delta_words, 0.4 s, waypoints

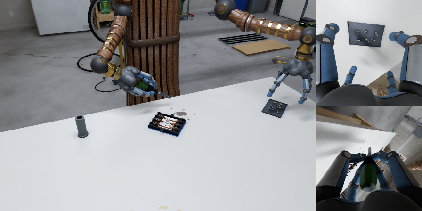R -30 636 1100, 83 53 15, 55 -82 -13, 27, tips 0 -24 178, 24 -1 178, 0 23 178, -23 -1 179. L 668 636 1086, 0 100 1, -26 -1 97, 148, tips 0 86 180, 115 0 177, 0 -81 181, -116 0 177. Base. Camera 745, 0 56 83, 100 -1 0

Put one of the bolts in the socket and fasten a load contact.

R left 1 up 1 tipaway 0 close 15t499527482i466499478m499463474r538498474 L right 7 down 5 near 12 ccw 7 close 9t500496500i500500500m500504500r500500500 B500500500
